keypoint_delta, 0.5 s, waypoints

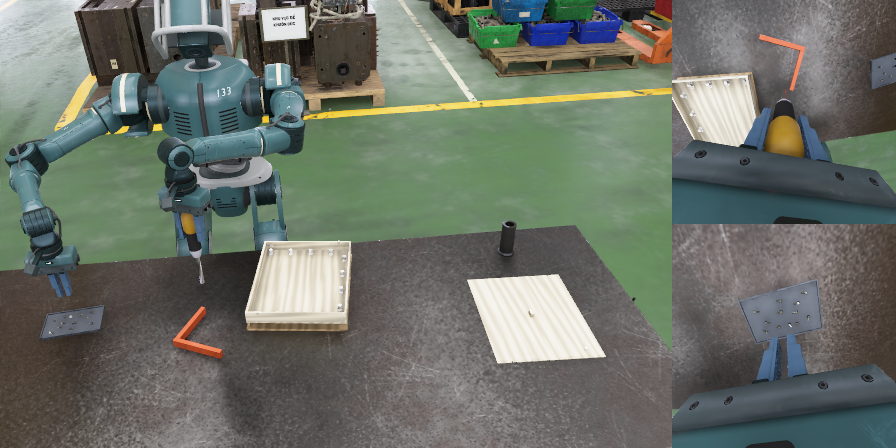R -731 937 1163, 0 100 1, -98 0 -17, 10. L -369 766 1145, 0 100 0, -94 0 35, 36. Base. Camera 1035, -2 55 84, 100 4 0

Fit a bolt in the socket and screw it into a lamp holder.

R451558505496501497504501507 L500499500534500488466500513 B500500500
